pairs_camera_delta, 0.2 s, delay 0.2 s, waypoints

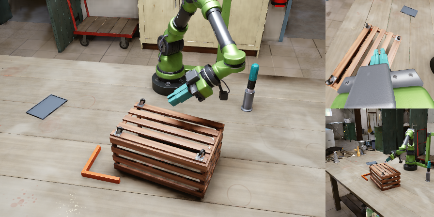R 33 -27 974, -79 50 36, -15 -72 68, 6. Camera 805, -1 -79 -61

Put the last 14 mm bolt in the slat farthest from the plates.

position x=+87 y=+23 z=-27 rotation rx=-5.0 ry=-2.4 rz=+9.0 grip=+4
